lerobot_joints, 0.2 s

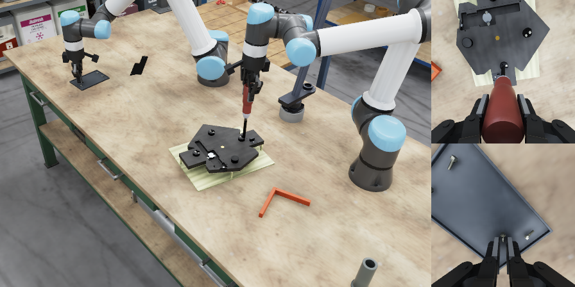R joints -47 28 106 135 90 -9, 556 -757 30, 2 -2 -100, 61 79 0, 8. L joints 40 -6 109 105 90 18, 316 31 263, 3 -2 -100, -37 -93 1, 36. Camera 1241 849 1063, -53 -55 -64, -74 67 4
{"right_j1.pos": -47.2, "right_j2.pos": 27.5, "right_j3.pos": 106.4, "right_j4.pos": 135.2, "right_j5.pos": 89.8, "right_j6.pos": -9.4, "right_grip.pos": 9, "left_j1.pos": 40.1, "left_j2.pos": -6.1, "left_j3.pos": 108.8, "left_j4.pos": 104.8, "left_j5.pos": 90.5, "left_j6.pos": 18.2, "left_grip.pos": 42}

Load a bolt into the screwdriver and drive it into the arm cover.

{"right_j1.pos": -47.2, "right_j2.pos": 27.5, "right_j3.pos": 106.4, "right_j4.pos": 135.2, "right_j5.pos": 89.8, "right_j6.pos": -9.4, "right_grip.pos": 10, "left_j1.pos": 40.6, "left_j2.pos": -5.6, "left_j3.pos": 108.4, "left_j4.pos": 104.8, "left_j5.pos": 90.8, "left_j6.pos": 18.6, "left_grip.pos": 31}
